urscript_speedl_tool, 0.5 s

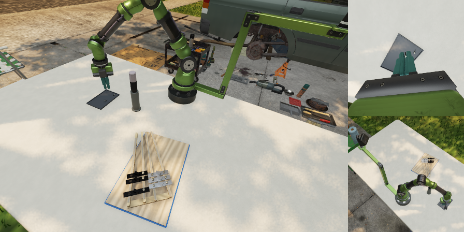R -327 501 724, 0 100 0, 94 0 33, 6. Camera 562, 6 69 72, 100 -8 0

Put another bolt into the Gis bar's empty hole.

speedl(in_tool([-0.110, 0.059, -0.174, -0.01, -0.01, -0.23]), a=5)
rq_move(255)
